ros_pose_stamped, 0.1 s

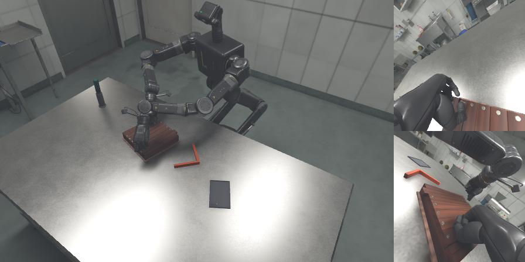R 572 75 36, 22 28 -93, 60 72 36, 0, tips 34 68 98, 21 43 63, 5 40 64, -10 38 59, -22 37 55. L 719 223 60, 0 1 -100, -70 -72 0, 6, tips 18 -31 107, 18 -61 108, 7 -44 68, -10 -41 59, -22 -41 54. Base. Camera 1042 1152 1059, -43 -59 -68, -81 59 1
right_pose: {position: {x: 0.5718, y: 0.0750, z: 0.0361}, orientation: {x: 0.335, y: 0.924, z: 0.173, w: 0.055}}
right_gripper: {position: 0.0000}
right_thumb: {thumb_x: 0.0340, thumb_y: 0.0678, thumb_z: 0.0980}
right_index: {index_x: 0.0207, index_y: 0.0425, index_z: 0.0633}
right_middle: {middle_x: 0.0050, middle_y: 0.0401, middle_z: 0.0641}
right_ring: {ring_x: -0.0101, ring_y: 0.0378, ring_z: 0.0588}
right_little: {little_x: -0.0219, little_y: 0.0375, little_z: 0.0546}
left_pose: {position: {x: 0.7187, y: 0.2231, z: 0.0601}, orientation: {x: -0.926, y: 0.377, z: 0.001, w: 0.003}}
left_gripper: {position: 0.0064}
left_thumb: {thumb_x: 0.0176, thumb_y: -0.0312, thumb_z: 0.1074}
left_index: {index_x: 0.0181, index_y: -0.0612, index_z: 0.1078}
left_middle: {middle_x: 0.0068, middle_y: -0.0440, middle_z: 0.0676}
left_ring: {ring_x: -0.0100, ring_y: -0.0413, ring_z: 0.0594}
left_little: {little_x: -0.0220, little_y: -0.0406, little_z: 0.0538}
base: {forward: 0.0000, left: 0.0000, turn_left: 0.000}

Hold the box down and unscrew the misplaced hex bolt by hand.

right_pose: {position: {x: 0.5718, y: 0.0716, z: 0.0179}, orientation: {x: 0.337, y: 0.925, z: 0.163, w: 0.059}}
right_thumb: {thumb_x: 0.0319, thumb_y: 0.0560, thumb_z: 0.1077}
right_index: {index_x: 0.0208, index_y: 0.0419, index_z: 0.0638}
right_middle: {middle_x: 0.0050, middle_y: 0.0401, middle_z: 0.0640}
right_ring: {ring_x: -0.0102, ring_y: 0.0378, ring_z: 0.0593}
right_little: {little_x: -0.0216, little_y: 0.0374, little_z: 0.0545}
left_pose: {position: {x: 0.7203, y: 0.2236, z: 0.0598}, orientation: {x: -0.859, y: 0.512, z: 0.002, w: 0.000}}
left_gripper: {position: 0.0074}
left_thumb: {thumb_x: 0.0176, thumb_y: -0.0313, thumb_z: 0.1068}
left_index: {index_x: 0.0180, index_y: -0.0621, index_z: 0.1078}
left_middle: {middle_x: 0.0058, middle_y: -0.0440, middle_z: 0.0730}
left_ring: {ring_x: -0.0100, ring_y: -0.0401, ring_z: 0.0636}
left_little: {little_x: -0.0214, little_y: -0.0400, little_z: 0.0566}
